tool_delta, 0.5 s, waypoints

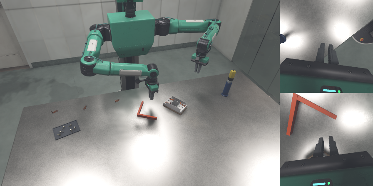R 70 865 965, 0 100 -1, -35 1 94, 15. L 409 790 1162, -1 100 0, -77 -1 64, 11. Base. Camera 943, 0 65 76, 100 1 0

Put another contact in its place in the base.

R622569512499500565503 L500500500500500500500 B500500500
